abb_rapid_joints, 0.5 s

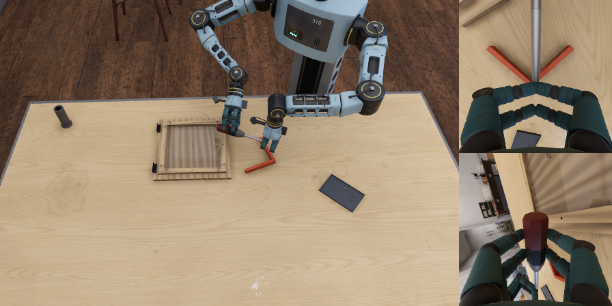R joints 59 49 -90 118 1 -48 -96, 540 -77 863, 80 34 -49, -49 -10 -86, 25, tips 19 -20 131, 19 21 130, -19 22 130, -19 -20 130. L joints 80 28 -90 86 82 -85 71, 507 96 851, 0 0 -100, -98 -21 0, 0, tips 19 5 109, 19 -4 108, -19 -6 109, -19 6 109. Torso joints 658. Base. Camera 1314 446 1995, -49 -33 -81, -57 82 1
T_ROB_R: MoveAbsJ [59.1,49.0,-89.9,117.6,0.8,-48.4,-96.4], vmax, fine, tool0;
T_ROB_R: g_MoveTo 25.3;
T_ROB_R: Set_thumb [18.6,-20.1,130.8];
T_ROB_R: Set_index [18.6,21.4,130.3];
T_ROB_R: Set_middle [-18.6,21.5,130.3];
T_ROB_R: Set_ring [-18.6,-20.1,130.5];
T_ROB_L: MoveAbsJ [80.4,28.0,-89.9,86.2,81.6,-84.8,70.5], vmax, fine, tool0;
T_ROB_L: g_MoveTo 0.0;
T_ROB_L: Set_thumb [18.6,5.1,108.7];
T_ROB_L: Set_index [18.6,-4.2,108.3];
T_ROB_L: Set_middle [-18.6,-5.9,109.1];
T_ROB_L: Set_ring [-18.6,5.7,109.1];
Set_torso [658.1];
Set_base [0.0,0.0,0.0];

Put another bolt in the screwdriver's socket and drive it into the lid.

T_ROB_R: MoveAbsJ [58.9,47.7,-89.8,117.5,0.6,-49.3,-96.2], vmax, fine, tool0;
T_ROB_R: g_MoveTo 10.3;
T_ROB_R: Set_thumb [18.5,5.3,119.7];
T_ROB_R: Set_index [17.6,-17.9,107.2];
T_ROB_R: Set_middle [-19.6,-17.6,107.3];
T_ROB_R: Set_ring [-19.6,16.6,109.6];
T_ROB_L: MoveAbsJ [80.4,27.9,-89.9,86.2,81.6,-84.8,70.6], vmax, fine, tool0;
T_ROB_L: Set_thumb [18.6,0.5,105.2];
T_ROB_L: Set_index [18.6,2.3,103.8];
T_ROB_L: Set_middle [-18.6,2.3,103.5];
T_ROB_L: Set_ring [-18.6,-1.9,104.0];
Set_base [-0.1,0.2,0.0];
